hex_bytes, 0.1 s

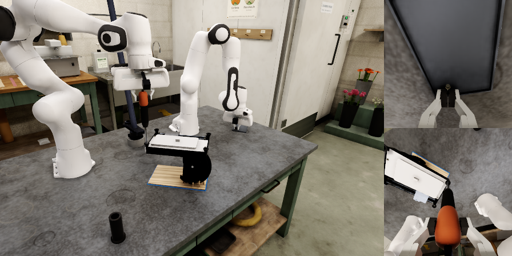R -180 247 836, 2 100 -2, -93 1 -35, 34. L 317 627 1431, 0 100 0, 85 0 -52, 2. Camera 649, 1 41 91, 100 -2 0

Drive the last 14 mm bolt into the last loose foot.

8197A978B800800800FF87D18017A481E7DE784FFF
